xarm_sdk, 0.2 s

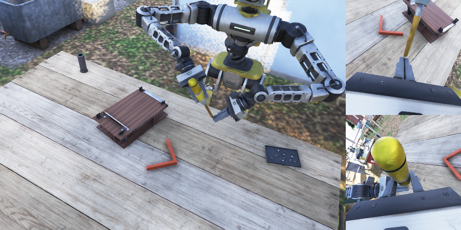R 502 -29 258, 48 71 -52, 51 -70 -50, 34. L 460 42 137, 38 -64 -67, -86 -50 -1, 2. Base. Camera 1273 182 921, -66 -28 -70, -44 90 6
right.set_servo_cartesian([502.4, -28.5, 257.7, -136.3, -44.1, 2.0])
right.set_gripper_position(260)
left.set_servo_cartesian([459.7, 42.2, 136.6, -179.5, -47.6, -60.1])
left.set_gripper_position(13)
base.move(0.0, 0.0, 0.0)

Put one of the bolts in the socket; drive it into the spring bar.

right.set_servo_cartesian([501.8, -28.3, 258.0, -136.2, -44.1, 2.0])
right.set_gripper_position(183)
left.set_servo_cartesian([460.1, 41.4, 139.6, -179.4, -47.8, -60.2])
left.set_gripper_position(0)
